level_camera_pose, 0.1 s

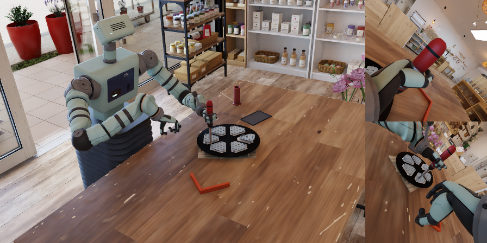R -110 838 1417, 0 100 0, 97 0 23, 18, tips 14 18 91, 14 60 92, 5 36 62. L 47 810 1458, -37 3 -93, -93 -8 36, 0, tips 30 -53 86, 17 -30 59, 5 -29 58. Base. Camera 1007, -3 48 88, 100 7 0
R473709604500600500597500523018t500500500i500500500m500500500 L512703614463503407407492536000t500500500i500500500m500500500 B500500500

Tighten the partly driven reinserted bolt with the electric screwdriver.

L516701611468504405405491531000t499498499i502490488m500490489
